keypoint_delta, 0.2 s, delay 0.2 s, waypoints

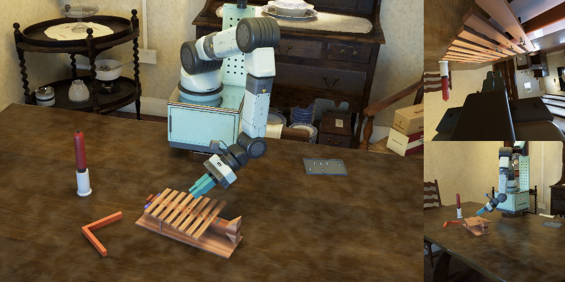R -14 949 1284, -74 53 -41, 51 5 -86, 6. Camera 1072, 2 51 86, 100 -4 0

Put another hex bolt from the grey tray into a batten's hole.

R476517494508496479504495490
